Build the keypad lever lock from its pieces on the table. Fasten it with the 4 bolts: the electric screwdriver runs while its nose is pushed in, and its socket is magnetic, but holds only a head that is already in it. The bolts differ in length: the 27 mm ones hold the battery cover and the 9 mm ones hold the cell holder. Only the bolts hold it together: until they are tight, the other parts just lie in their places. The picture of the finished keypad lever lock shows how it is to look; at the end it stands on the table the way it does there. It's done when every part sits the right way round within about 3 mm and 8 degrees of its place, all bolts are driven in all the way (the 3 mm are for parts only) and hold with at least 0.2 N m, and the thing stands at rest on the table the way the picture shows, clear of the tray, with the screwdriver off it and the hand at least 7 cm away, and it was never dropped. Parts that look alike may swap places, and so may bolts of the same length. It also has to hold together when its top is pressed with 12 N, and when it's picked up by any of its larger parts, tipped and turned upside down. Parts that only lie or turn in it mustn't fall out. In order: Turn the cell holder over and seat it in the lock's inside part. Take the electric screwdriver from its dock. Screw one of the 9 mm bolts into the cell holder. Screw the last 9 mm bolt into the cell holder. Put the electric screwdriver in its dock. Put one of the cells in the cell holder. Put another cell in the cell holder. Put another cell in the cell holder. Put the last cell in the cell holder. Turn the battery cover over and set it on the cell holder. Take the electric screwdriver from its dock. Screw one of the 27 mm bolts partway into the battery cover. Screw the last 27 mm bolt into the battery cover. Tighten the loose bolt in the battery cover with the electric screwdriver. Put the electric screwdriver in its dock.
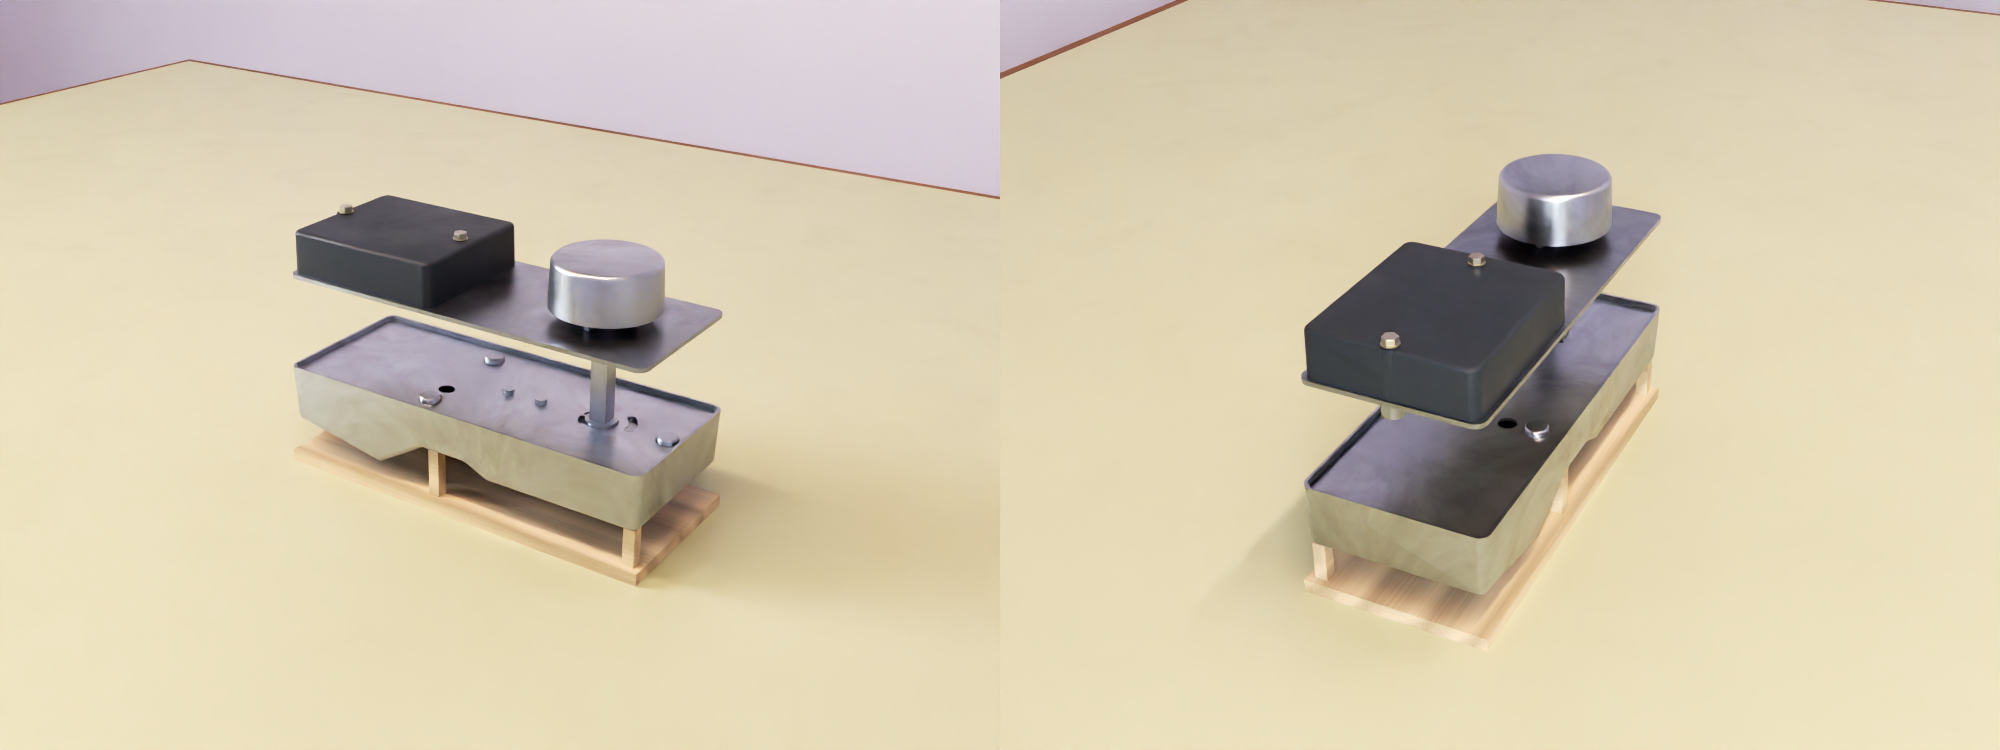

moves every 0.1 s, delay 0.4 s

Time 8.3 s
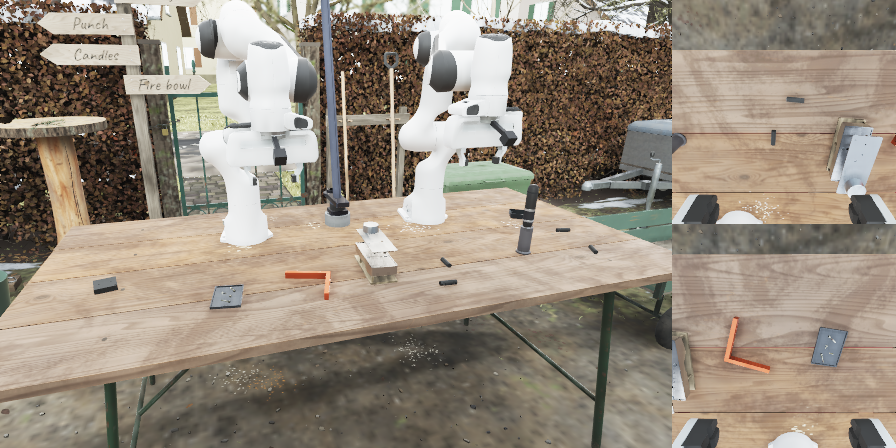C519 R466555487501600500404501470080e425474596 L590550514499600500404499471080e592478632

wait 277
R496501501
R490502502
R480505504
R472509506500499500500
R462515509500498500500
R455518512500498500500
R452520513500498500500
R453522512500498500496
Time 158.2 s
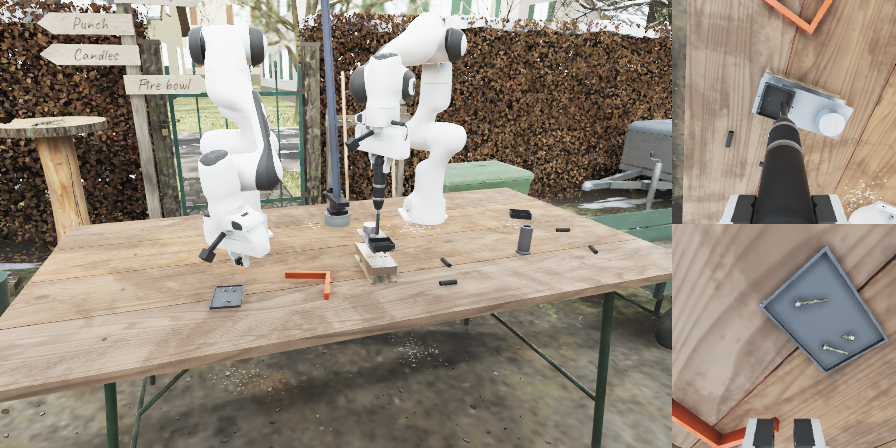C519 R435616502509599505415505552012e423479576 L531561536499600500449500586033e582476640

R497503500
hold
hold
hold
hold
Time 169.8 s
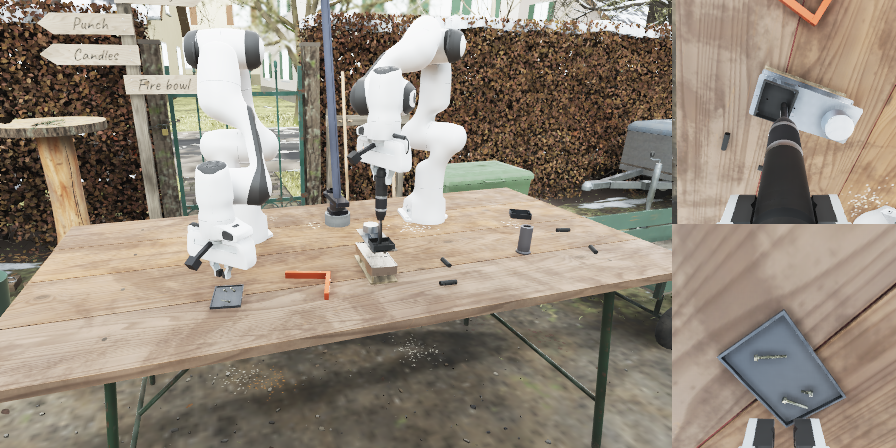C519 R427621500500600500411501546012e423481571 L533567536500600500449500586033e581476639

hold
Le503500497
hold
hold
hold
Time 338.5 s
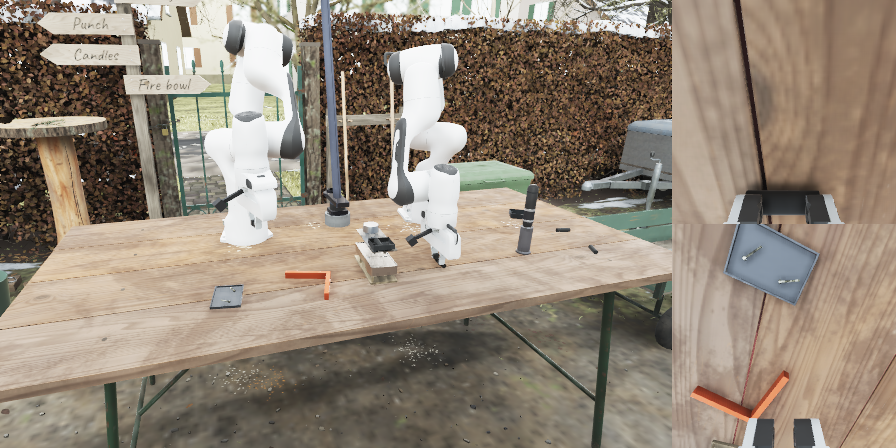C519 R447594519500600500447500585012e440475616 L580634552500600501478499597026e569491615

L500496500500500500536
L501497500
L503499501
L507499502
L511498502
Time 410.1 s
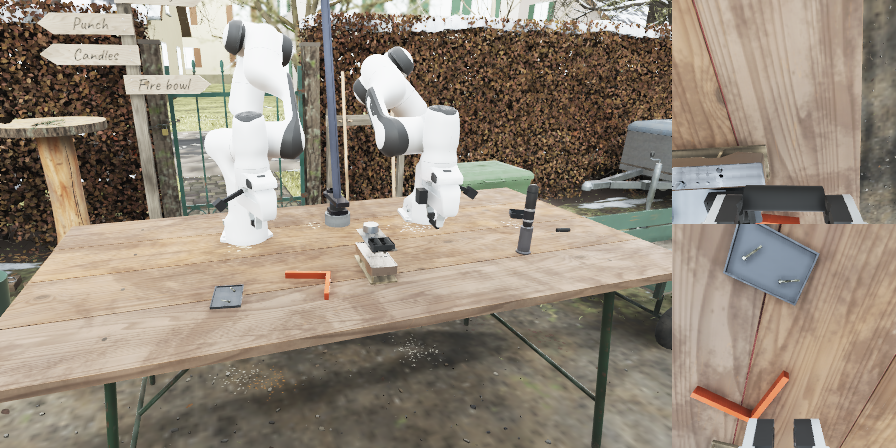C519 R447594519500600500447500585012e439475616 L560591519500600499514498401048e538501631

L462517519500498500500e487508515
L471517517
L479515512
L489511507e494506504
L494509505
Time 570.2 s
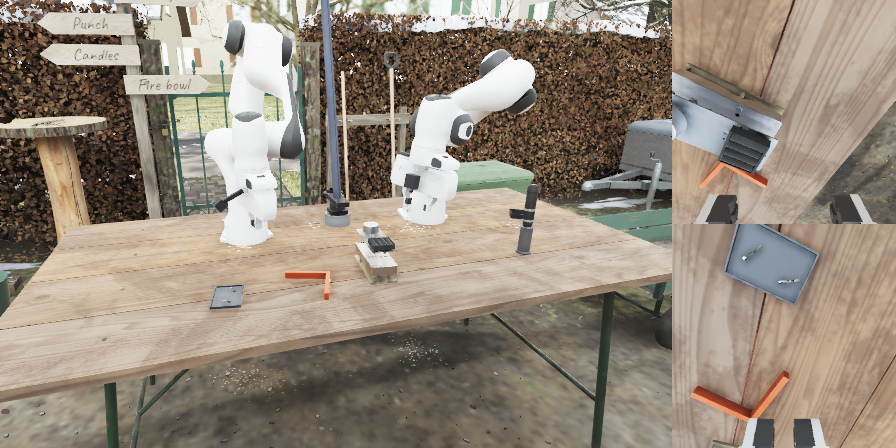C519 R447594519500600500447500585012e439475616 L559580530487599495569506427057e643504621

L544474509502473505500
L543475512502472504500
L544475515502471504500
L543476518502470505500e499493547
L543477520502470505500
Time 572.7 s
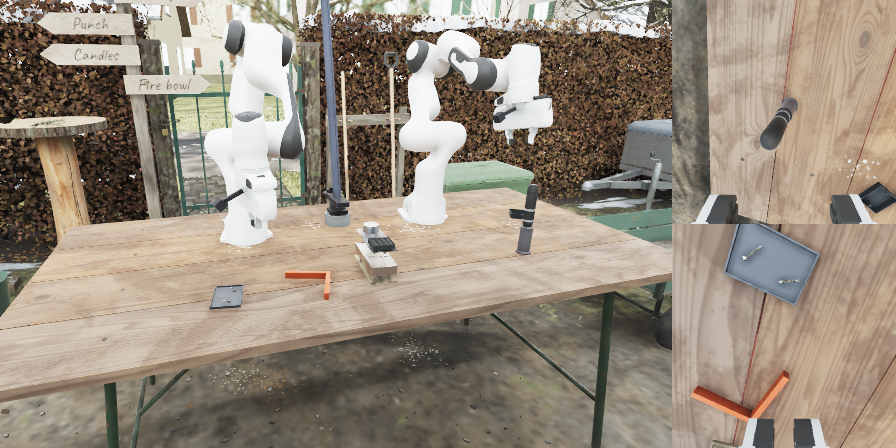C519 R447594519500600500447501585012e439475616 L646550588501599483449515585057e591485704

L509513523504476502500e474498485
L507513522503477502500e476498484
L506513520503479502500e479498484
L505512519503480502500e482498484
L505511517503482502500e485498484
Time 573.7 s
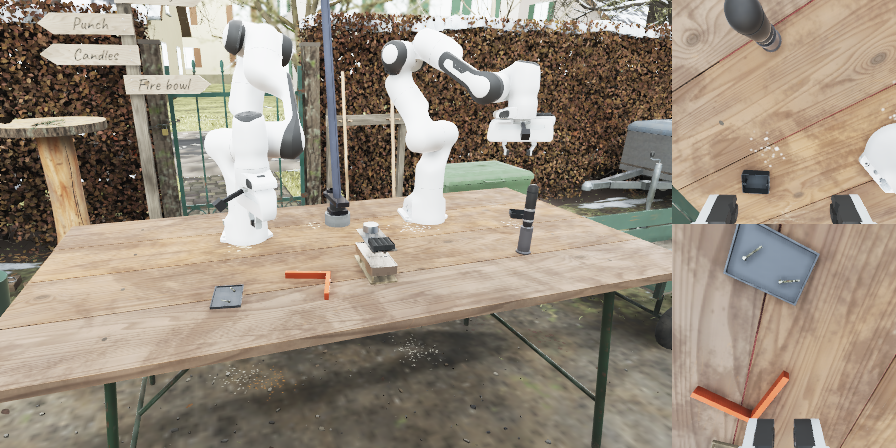C519 R447594519500600500447500585012e439475616 L655563612501600497401501516057e566483689

L501504506501494501500
L500502504501496500500
L500501502
hold
hold
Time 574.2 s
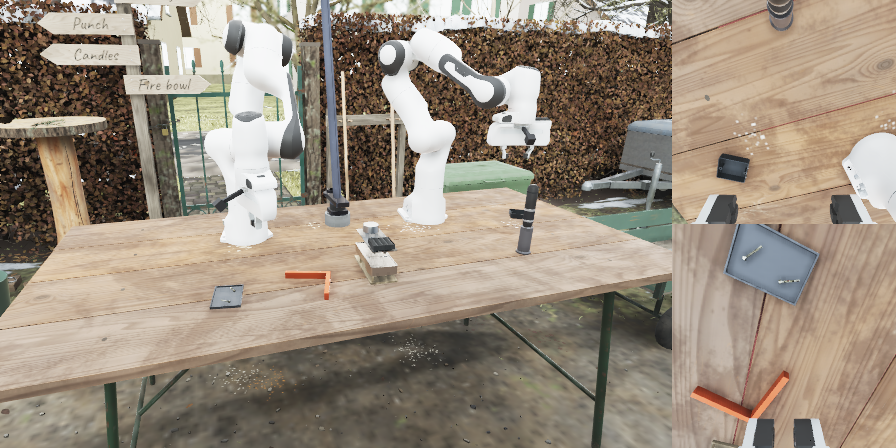C519 R447594519500600500447500585012e439475616 L655567617499600499400499499057e562483685

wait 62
L501501501
L504503505500499500500
L507506510500496500500
L511512517500492500500e500496489
L515517523500488500500
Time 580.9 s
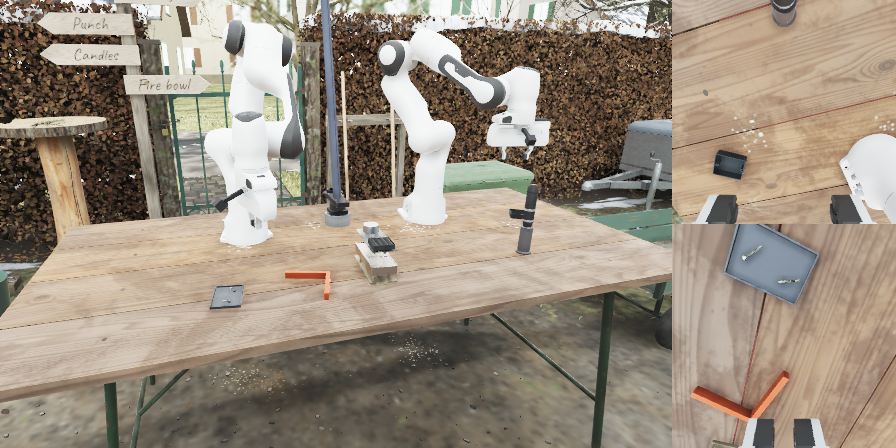C519 R447594519500600500447500585012e439475616 L656567617499600500400499497057e561483685

L519522528500484500500
L521525531500481500523
L522528533500479500500
L522530533501477500500
L520532533501477500500
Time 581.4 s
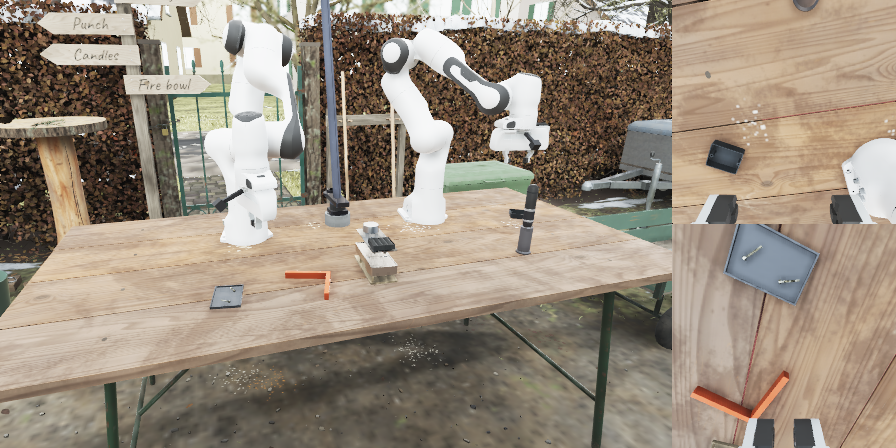C519 R447594519500600500447500585012e439475616 L662574627499600499402499480057e563480679

L519534532500477499500
L520535532500477499500
L521536532501477499500
L521537531501477499500
L521538529500477499500
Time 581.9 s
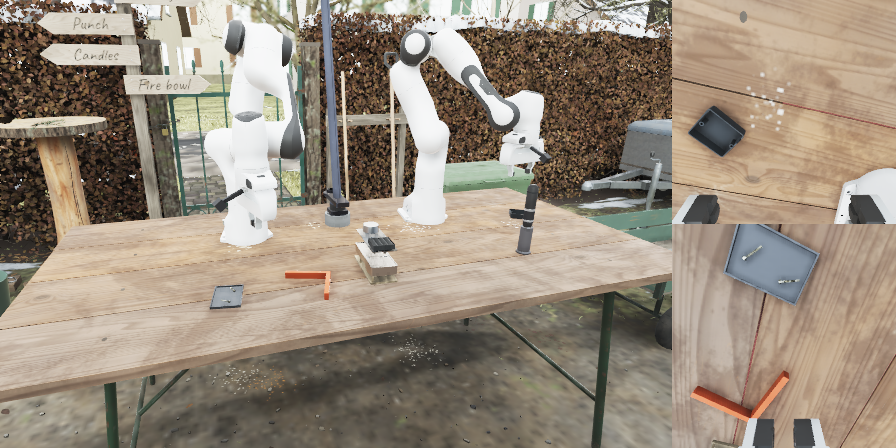C519 R447594519500600500447500585012e439475616 L674590644499600499418498442080e578474669

L521538527500478499500
L520535525501480499500
L516532522501483499500
L512527518500487499500
L508519513500492499500
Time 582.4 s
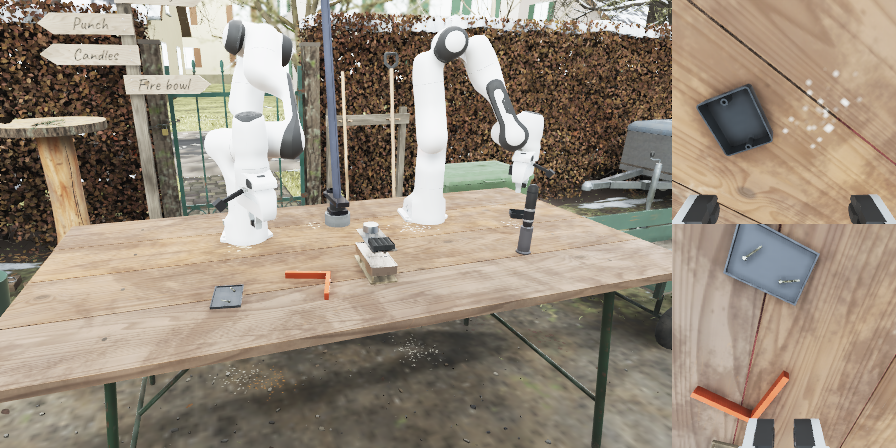C519 R447594519500600500447500585012e439475616 L685609660499600499449498414080e607474662

L505511508501496499500
L502505504501498500500
hold
hold
hold
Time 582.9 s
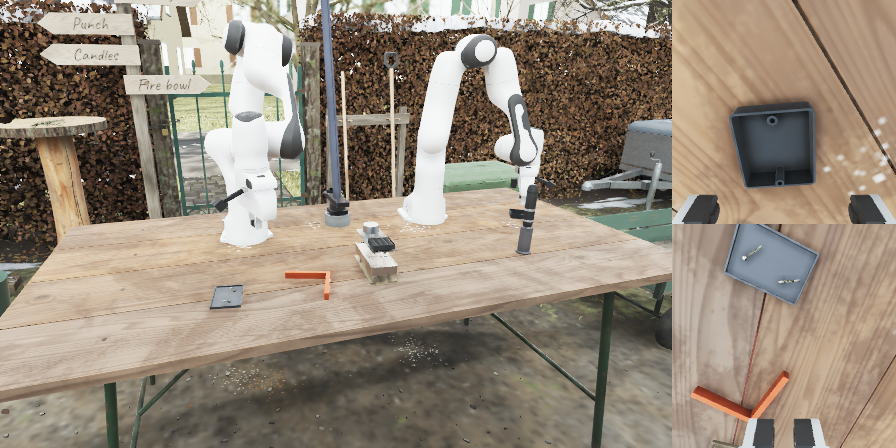C519 R447594519500600500447500585012e439475616 L690622668500600499468499405080e625479659

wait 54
L502502499
L505505499500499500500
L508510499500498500500
L510515499500497500500
L510519499500496500500
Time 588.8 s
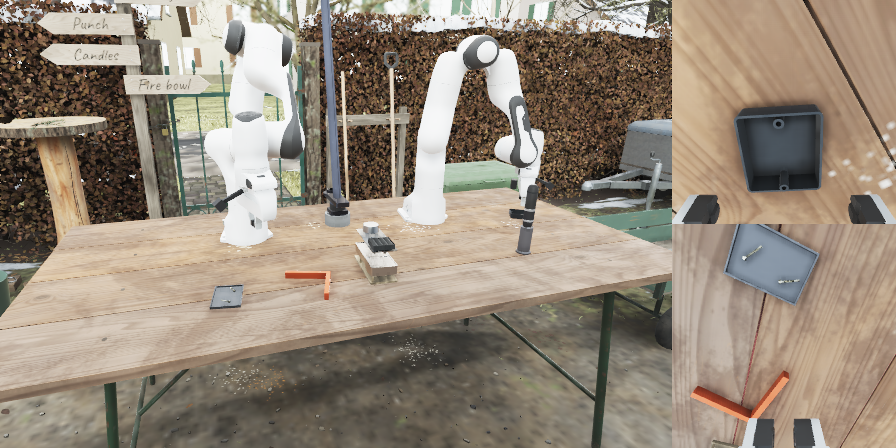C519 R447594519500600500447500585012e439475616 L691622669500600499469499405080e626480659

L509521499
L506519499500498499500
L503515499
L502508500
L501504500500500500500
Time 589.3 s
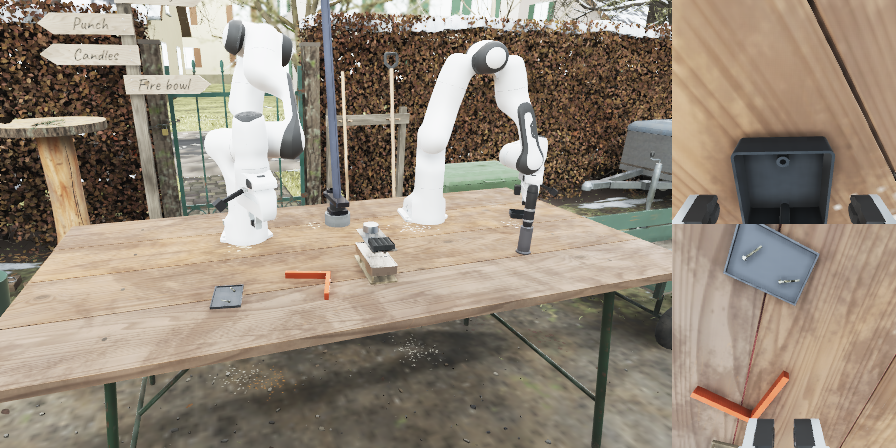C519 R447594519500600500447500585012e439475616 L695630668499600499473499404080e636485657

L500502501
hold
hold
L500500500500500500495
hold
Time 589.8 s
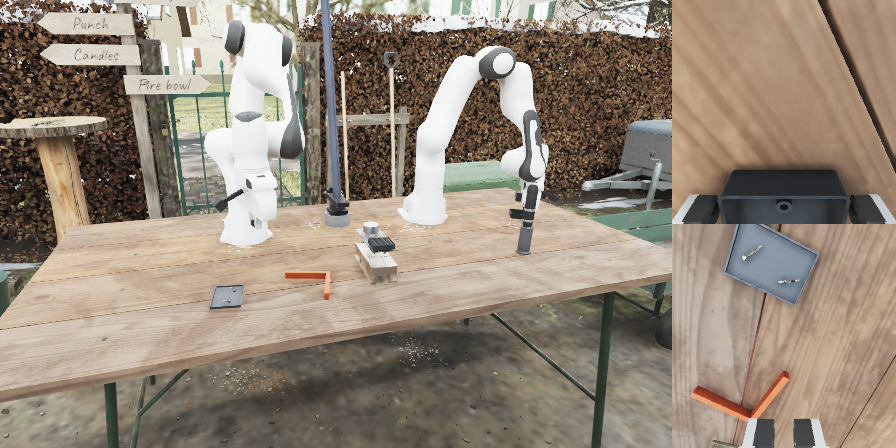C519 R447594519500600500447500585012e439475616 L696635668500600499474499403080e641489657

hold
L500499500500500500495
hold
L500500500500500500495
hold
L499500500500500500495
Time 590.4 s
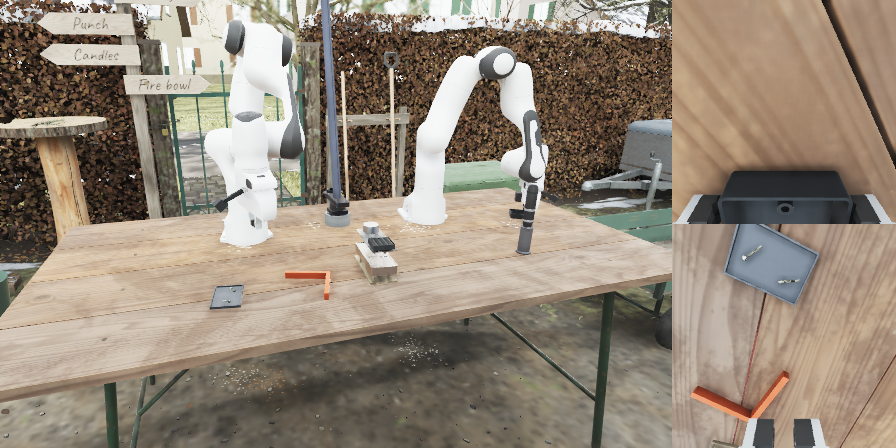C519 R447594519500600500447500585012e439475616 L696635668500600499474499403075e641489657

hold
L500500500
L500500500500500500505
hold
hold
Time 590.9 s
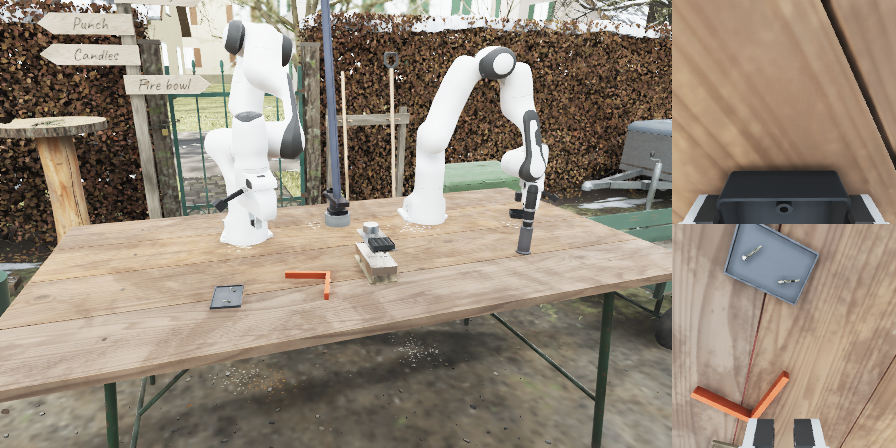C519 R447594519500600500447500585012e439475616 L696635668500600499474499403069e641489657

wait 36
R502500500 L501499500
R507499501500498498500 L501495499500499500500
R513498503501495495500 L501489496
R520497504502492492500 L500481492499498502500
R526496505503487487500 L499473486499496504500
R531495507503483482500 L499464480499494506500
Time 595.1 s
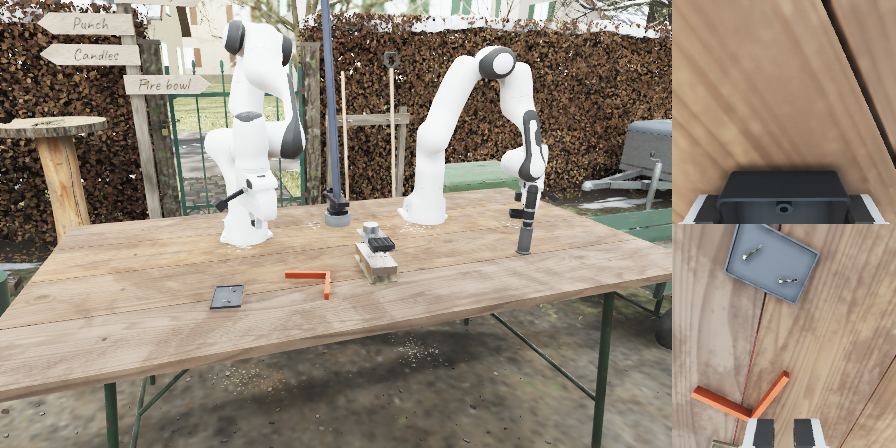C519 R448593519501600500446501584012e439475616 L696634668500600499475499403069e640488657

R534494508502480479540 L497460474499492507500
R535493508500479477540 L495458470498490509500
R535491508499479476540 L492458467498489510500
R534490508498480475540 L490457466499489511500
R534490509497481475540 L488458466499489512500
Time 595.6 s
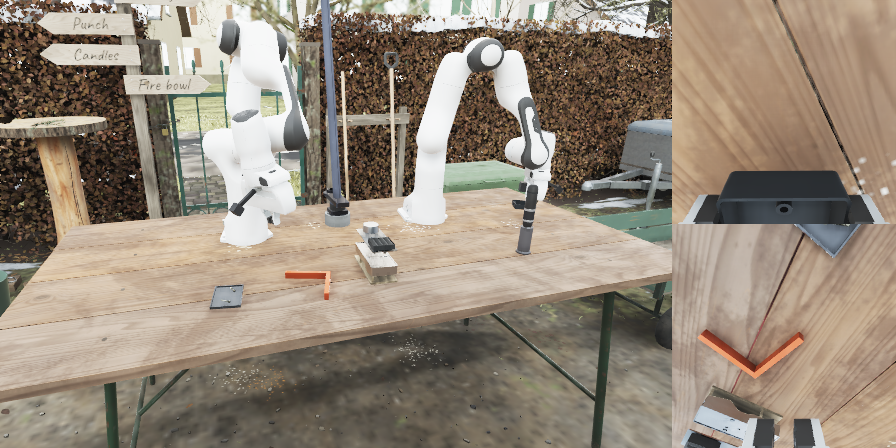C519 R463591523526596506428515568012e434474615 L696619659493600497484496401069e626480656

R533490509495482474530 L486460466499489512500
R533489508494483474500 L483463466499489512500
R532489508492484473500 L481465464500489512500
R533489507491486473500 L478467462500489512500
R534491506490487473500 L474469461501489512500
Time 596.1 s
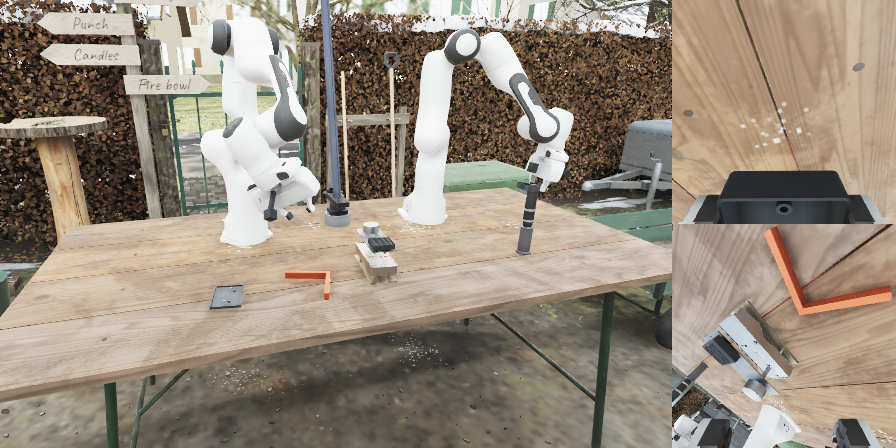C519 R481586527561578517423552536079e429473610 L690597642476597492507494400069e609474659

R533492505489489473500 L472470462501489512500
R532491506488490472500 L470472462501490512500
R532491507487492472500 L468474462501490512500e487499498
R533491507487494472500 L468475461502490513500
R533491506488496474500 L468476462503490513500
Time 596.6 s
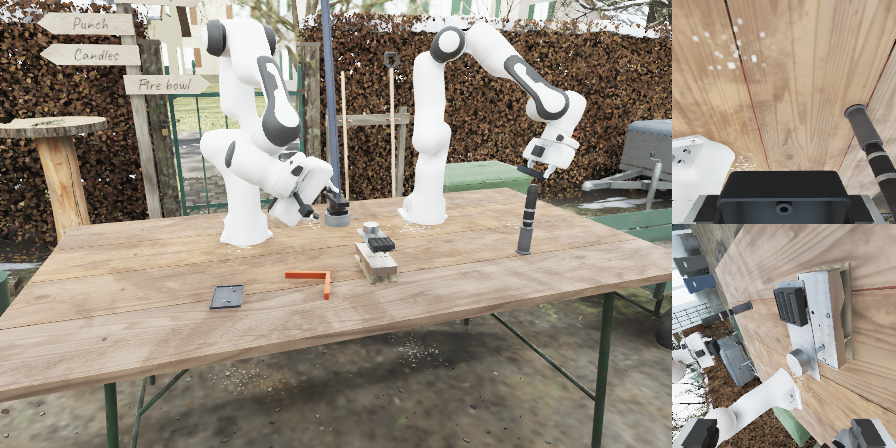C519 R496581530583549524447585508080e428473602 L679582624461591488526498404069e601473660

R529492505490497477500 L466478462503490513500
R524494504492499482500 L463480463503490513500
R517496503495500489500 L460481464503491513500
R511497502497500494500 L458481465503491513500
L459483467504491513500
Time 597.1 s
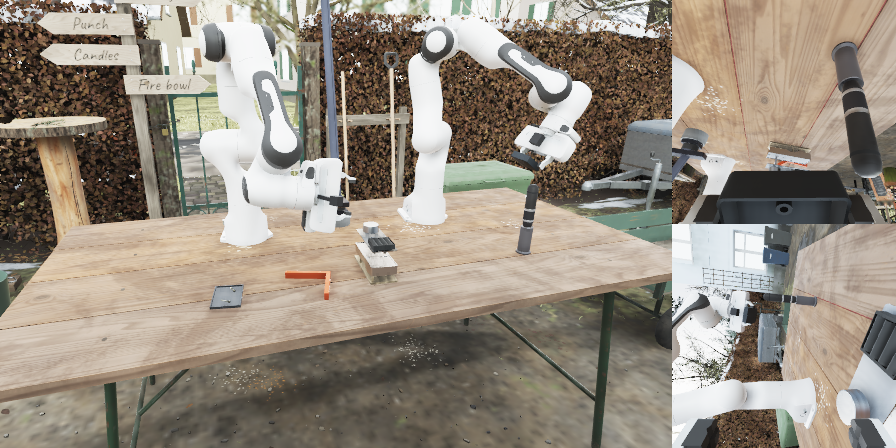C519 R515576534595509529497598479080e430477584 L660567602444581483545512412069e594473660

R501500500 L459486468504492513500
L458488466504492513500
L457489464505492513500
L456490465506493513500
L456492466505493514500
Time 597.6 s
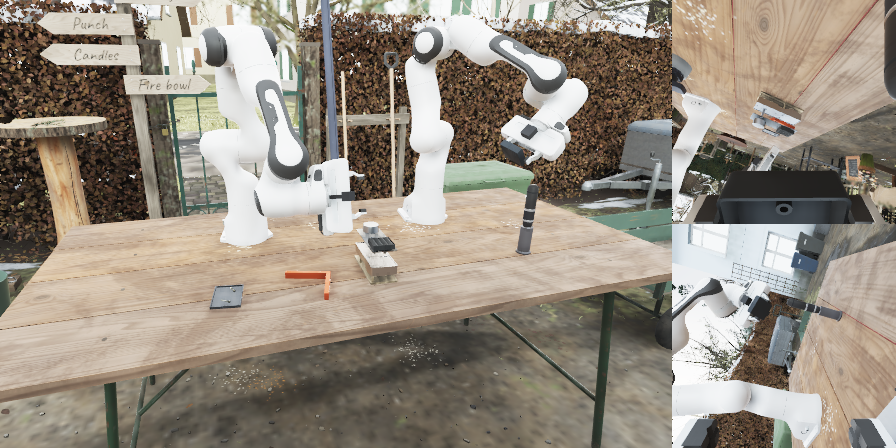C519 R520575535596500529508596474080e431479579 L638558585430569479554530422069e589473661

L456497469505493514500
L455501472506493513500
L453502473507493513500
L452503473507494514500
L452505475506494514500
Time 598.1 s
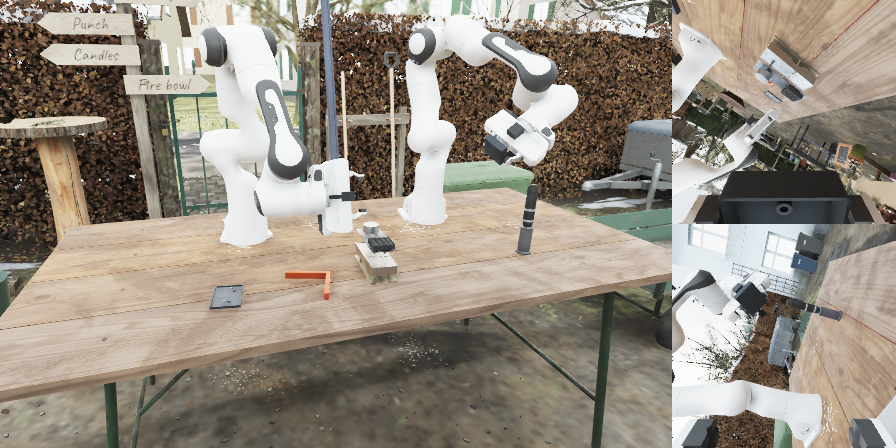C519 R520575535596500529508596474080e431479580 L617554569420555476555549432069e588473661

L451508477506495513500
L450509479507495513500
L449511480508495514500
L449514483508495514500
L449517487508496513500
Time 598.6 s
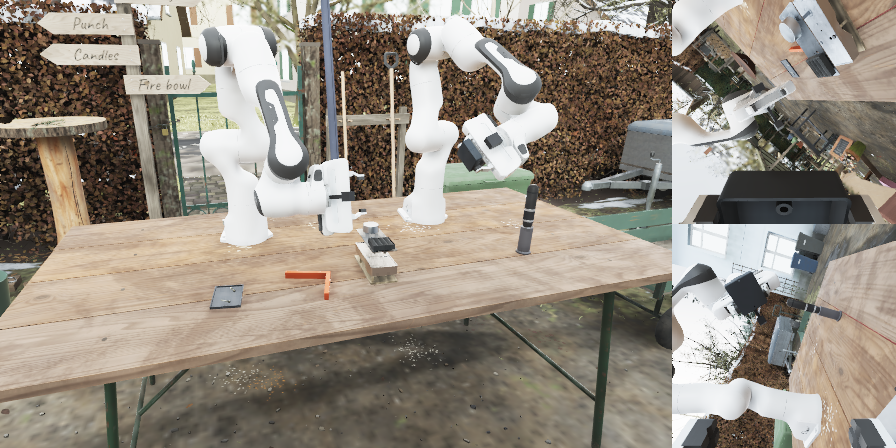C519 R520575535596500529508596474080e431479580 L592555555412538473547570446069e588473657

L450518491508497513500
L452521494508497513500
L453523497508497513500
L454524500507498512500
L456524501506499511500
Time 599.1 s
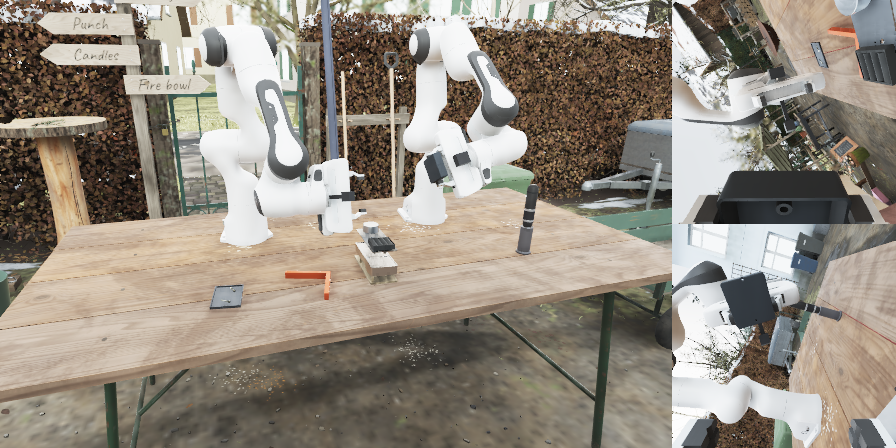C519 R520575535596500529508596474080e431479580 L563563546406519472529588461069e592474647

L460522499506499508500
L466515497504499505500
L473508496502499503500e504506485
L482504496
L490501496
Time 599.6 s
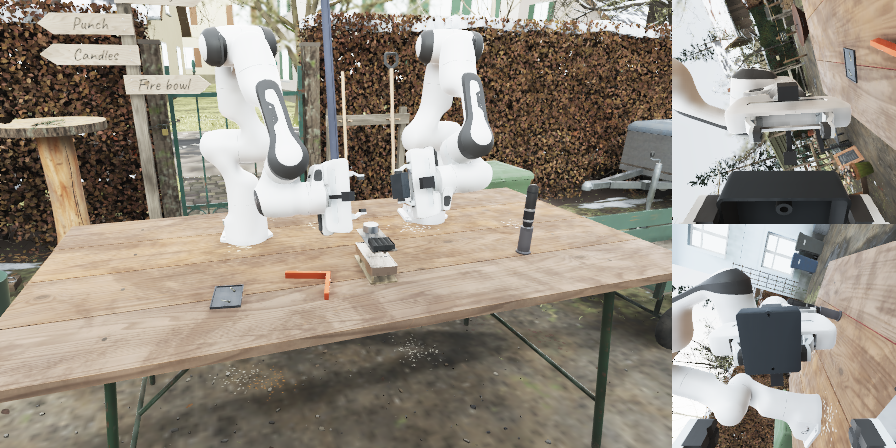C519 R520575535596500529508596474080e431479580 L540575545404503471511596474069e595478632

L496500498
hold
hold
hold
hold
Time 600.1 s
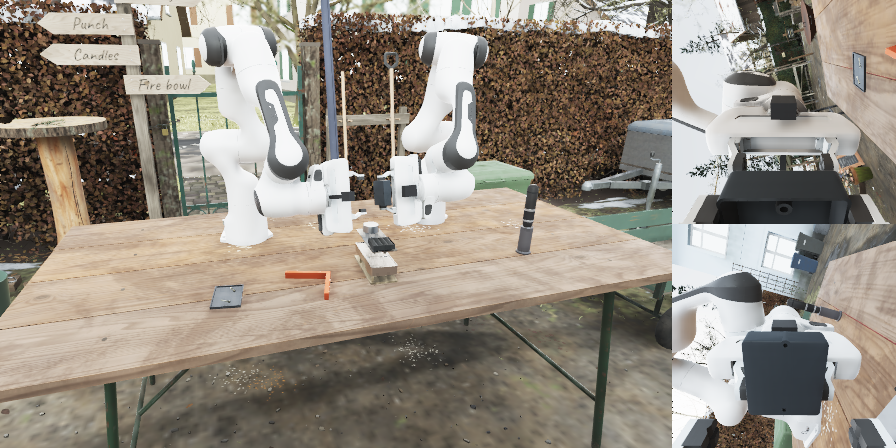C519 R520575535596500529508596474080e431479580 L531577543404501471509597475069e596480627

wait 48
R502500501
R506501502
R511501504
R515501505
R517500507
R518500508
R516501507
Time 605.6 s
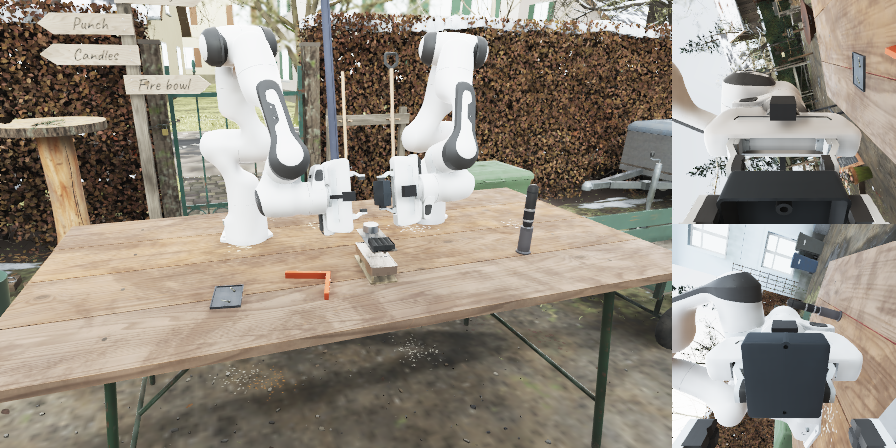C519 R521575535596500529508596474080e432479579 L531577544404501471509597475069e596480627

R513501506
R509501503
R506500501
hold
hold
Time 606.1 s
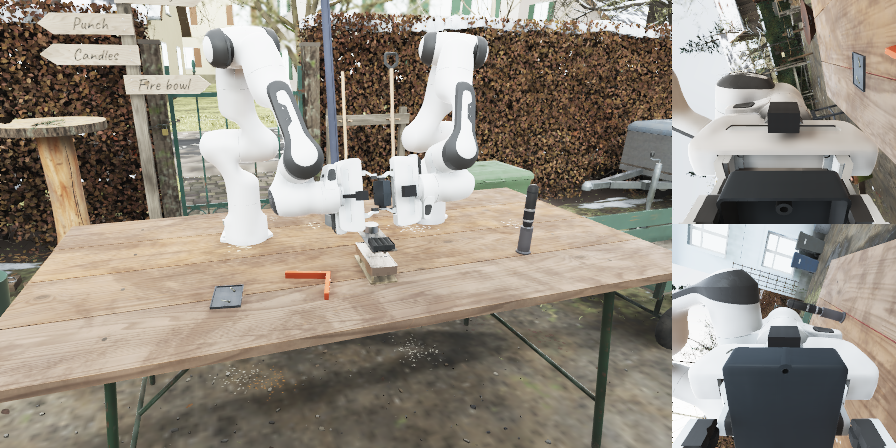C519 R530575539596500529508596474080e435480578 L531577544404501471509597475069e596480627

R500500500500500500495
hold
hold
R500500500500500500495
hold
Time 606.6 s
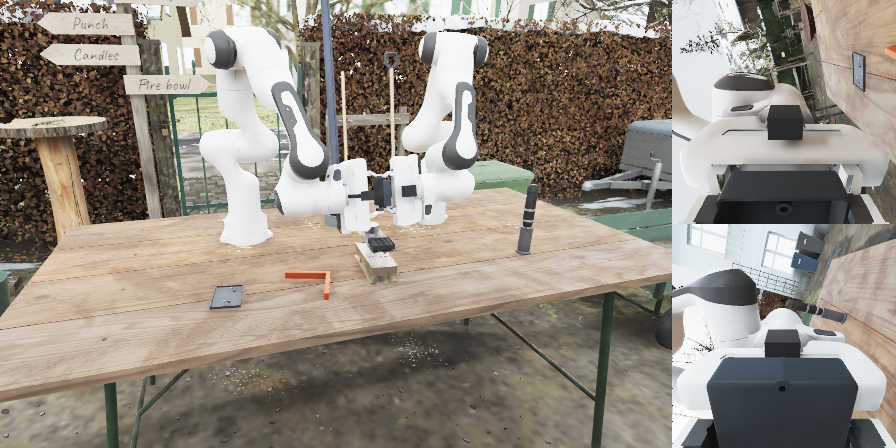C519 R532575539596500529508596474080e435480578 L531577544404501471509597475069e596480627

R500500500500500500495
hold
hold
hold
R500500500500500500495
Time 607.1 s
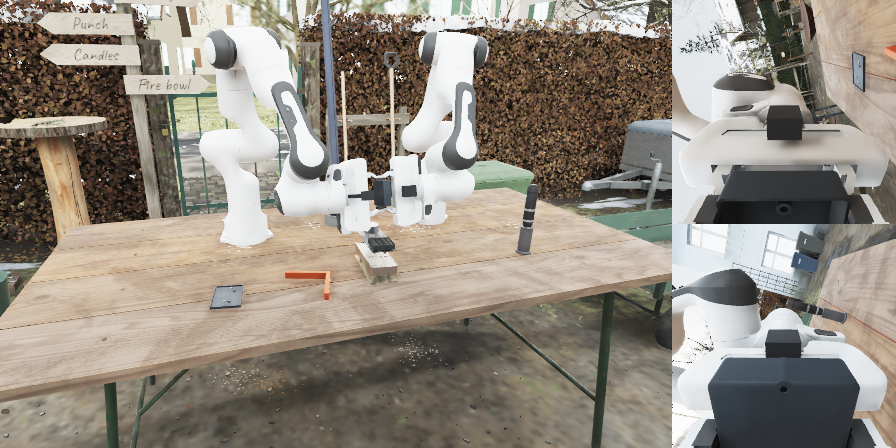C519 R532575539596500529508596474069e435480578 L531577544404501471509597475069e596480627

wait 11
L499500500500500500514
hold
hold
hold
hold
R500500500
L501500500
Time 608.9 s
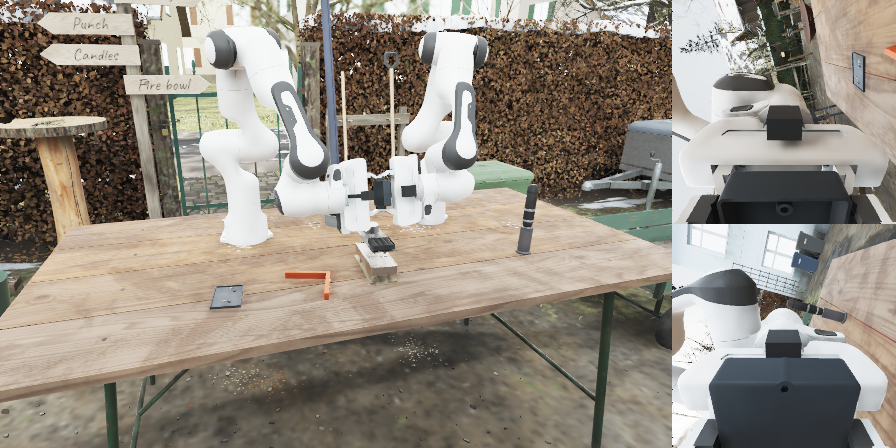C519 R532575539596500529508596474069e435480578 L531577544404501471509597476080e596480627

L502500500
R499500499 L504499501
R497500498 L508499502
R494501497500500501500 L514499504
R492503496500500502500 L520500507499500499500
R493507496500500506500 L525498509497500498500
R494510496499501511500 L531496509494501495500
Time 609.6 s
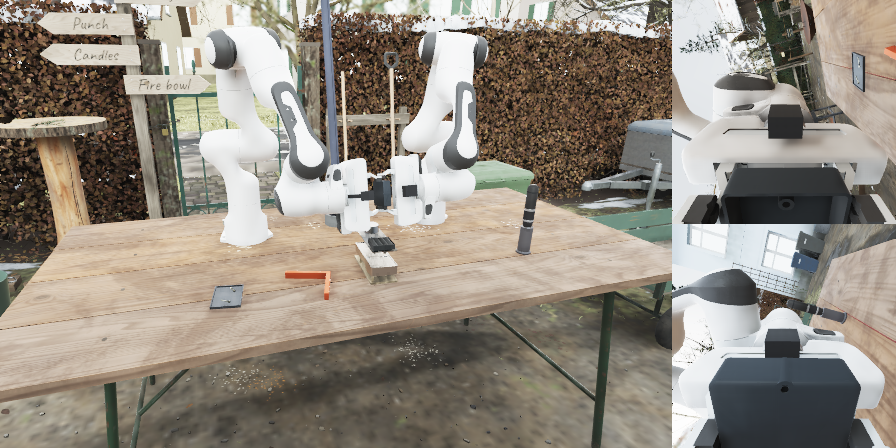C519 R532575539596500529508596474069e435480578 L533577544404501471509597476080e596480628

R497512496498501517500 L535494508491501491500
R501513498498501524500 L535494509486502486500
R504512500497502529500 L535495510482503482500
R504511499496503531500 L534496510480505480500
R502511499496503532500 L533496509479506479500
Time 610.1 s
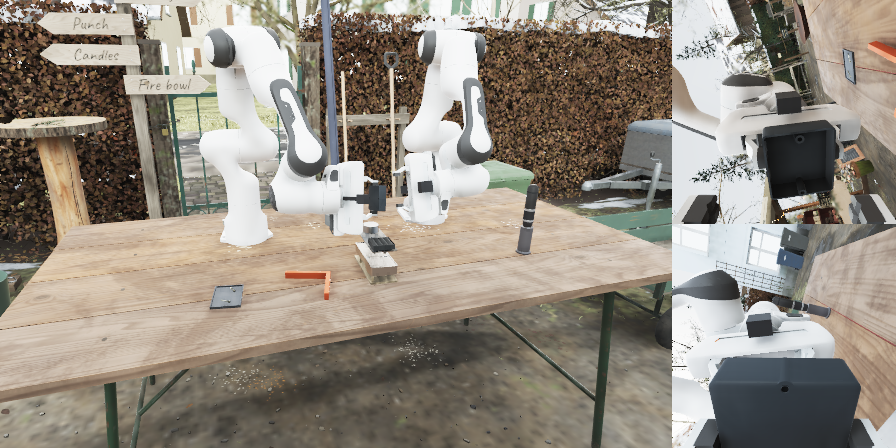C519 R528580537595515528493596473069e435479581 L547575548405506470516593468080e596477635

R502511499496504532500 L532496508479507479500
R502509498495505530500 L531497507480508479495
R502509498494505528500 L530498506482509480500
R501508498494505527500 L529498506483510481500
R502507499494505526500 L528498506483510482495
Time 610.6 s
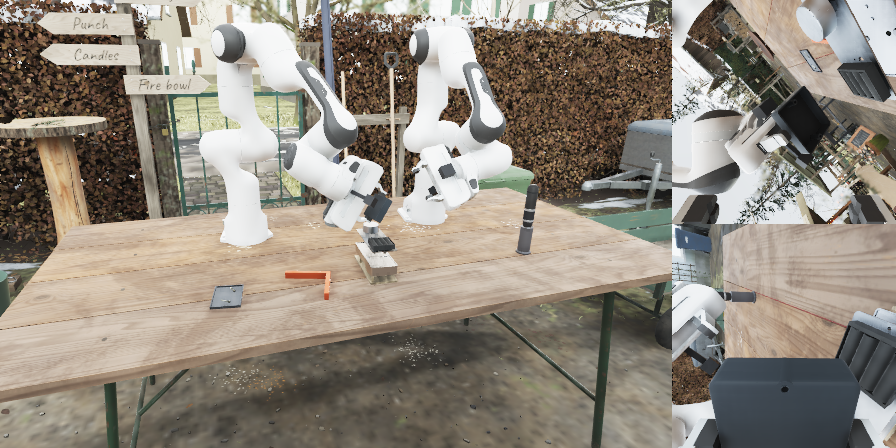C519 R530586536574564523442577472069e437476591 L565573553408528472540565435080e590473649

R503507498494505525500 L527497507484511482500
R503510499494505524500 L529497508485513481495
R503514499494505524500 L533496508484514480500
R503516498494504521500 L535498509483516480495
R503516498495503516500 L535499509484517480500
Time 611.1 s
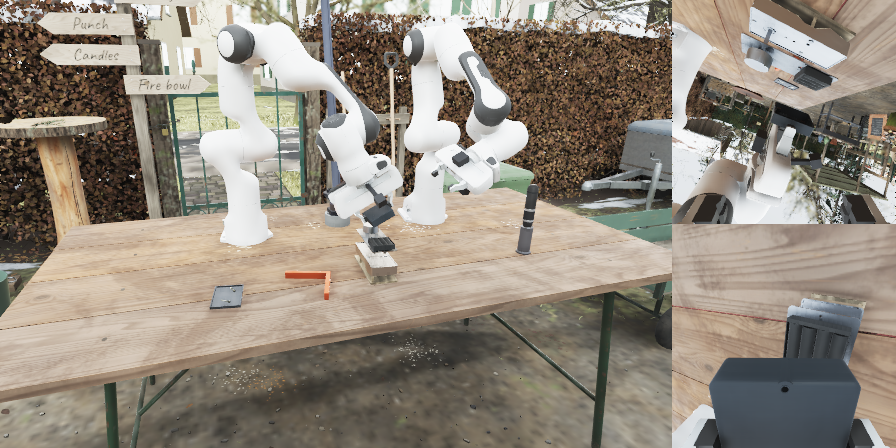C519 R531590535539591512412540473069e439477591 L579572557416547474543529414070e586473655

R503514499497502509500 L534500509485518480500
R503511500498501504500 L533499509486519481500e493501504
R501506500 L533499509487521481500
R501502500 L534499509488521481500
R500500500500500500500 L534500509490522481500
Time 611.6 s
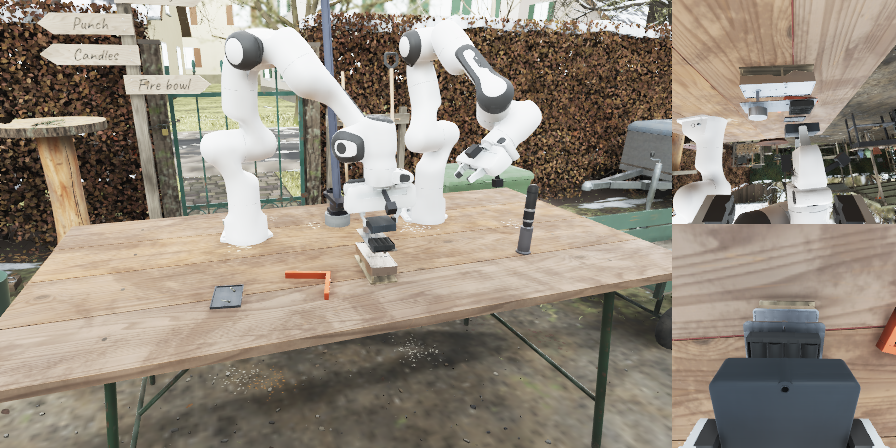C519 R532597534503600501402503479069e446481584 L596570561430568478520488403060e583473661

L534500509491523481500
L535498509491523482500
L535498509492524483500
L535498508494525483500
L534499508495525483500
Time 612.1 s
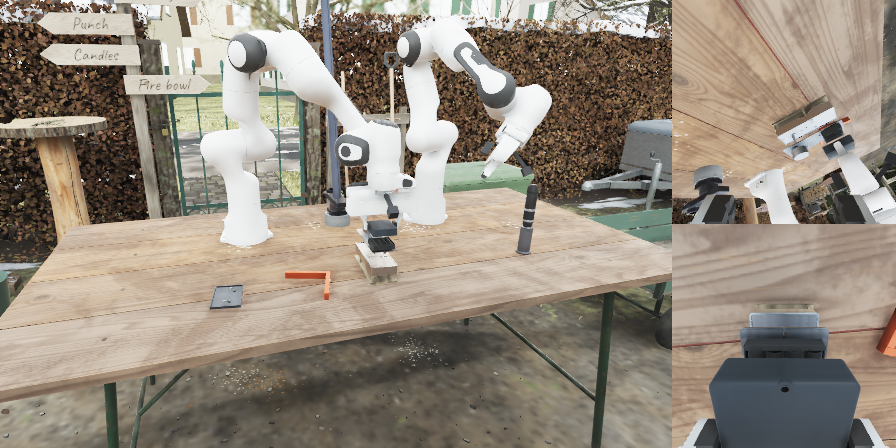C519 R533600534501600500402501480069e448482582 L614570567448584484474467409060e581474663

L535499509496525483500
L535501510497526484500
L535502509499526485500
L535503509500526485500
L533504508501524486500
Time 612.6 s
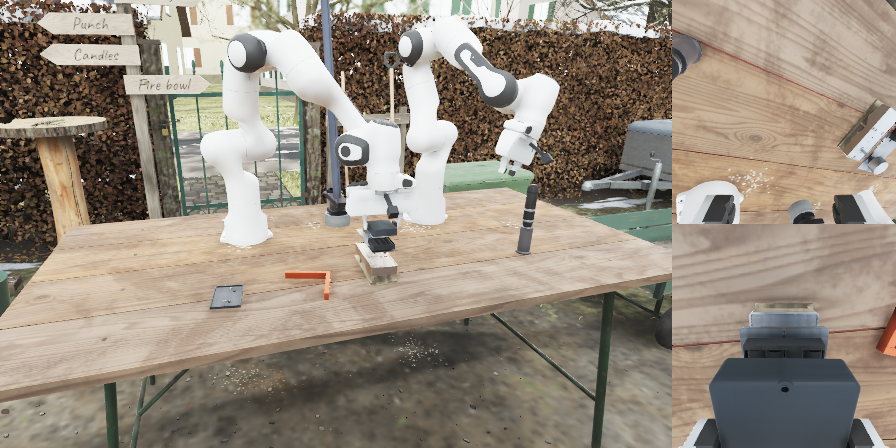C519 R533600534501600500402501480069e448482582 L634570572473596492424473440060e581473663

L530505507501519489500
L524504506501514492500
L518502505501508495500
L510502503500504497500
hold
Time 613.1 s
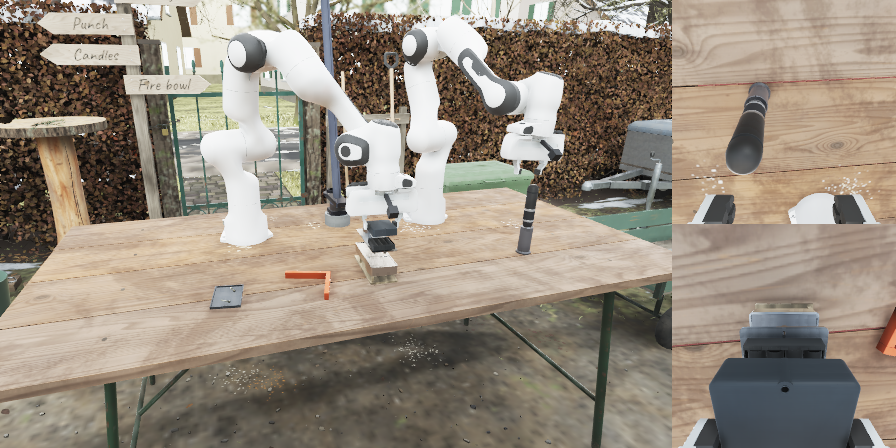C519 R533600534501600500402501480069e448482582 L652571577494600499402494480060e585473662

L501500500
hold
hold
hold
hold
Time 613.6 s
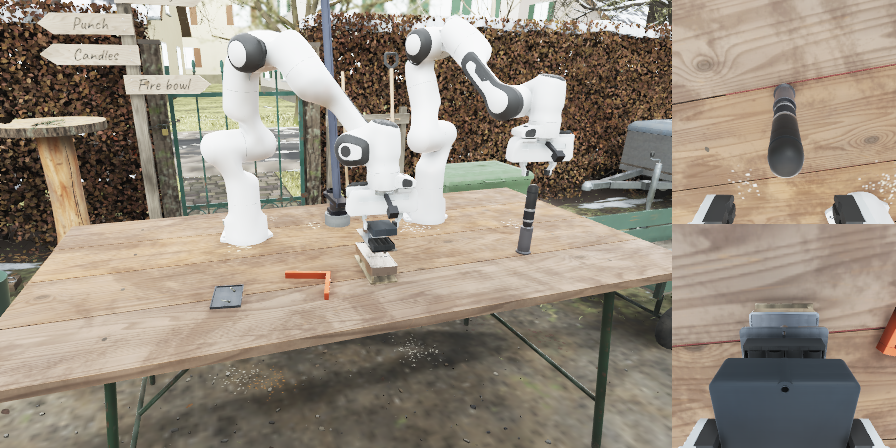C519 R533600534501600500402501480069e448482582 L657572578499600499401499489060e586473661

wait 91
R500502499
R501507498501499501500
R501510497503498501500
R500511498505499501500
R500510499505500501500
R499510501504500501500
R499507501503500500500
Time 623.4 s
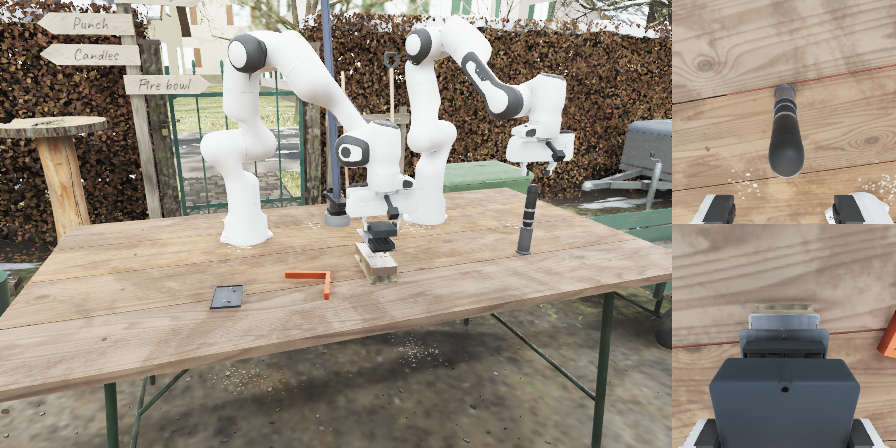C519 R533602534500600501402500478069e449484580 L657572578499600499401499488060e586473661

R500505500e504502500
R500503500
R499502502
R499502502499500500500
R500503502497500500500
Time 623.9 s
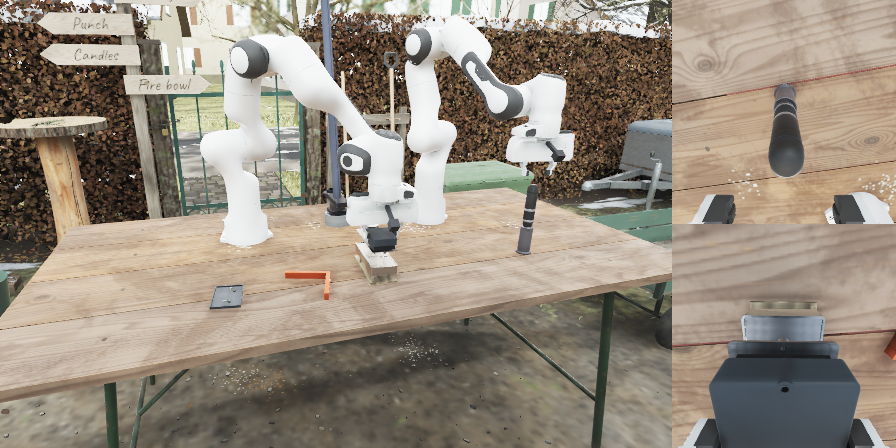C519 R533606534499600508402501478069e450486576 L657572578499600499401499488060e586473661

R500504502495500499500
R500505502495500499500
R500506502496500499500
R500507502
R500506502
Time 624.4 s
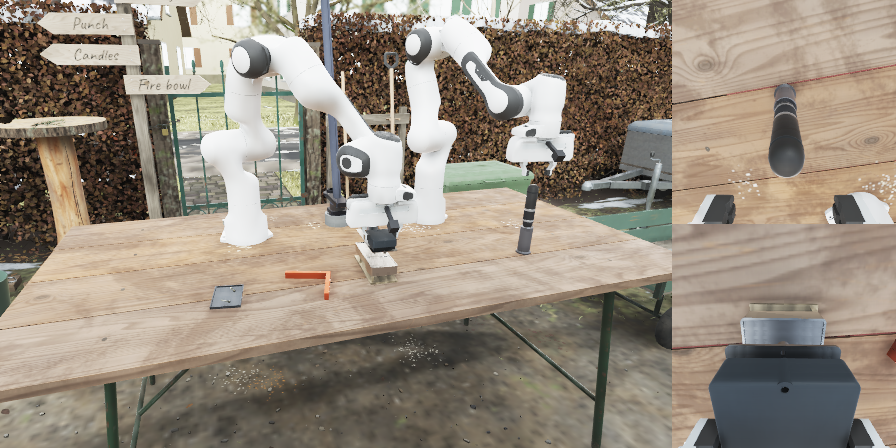C519 R533607534499600505402500478069e451485578 L657572578499600499401499488060e586473661

R500505502
R500504502
R500503502
hold
hold
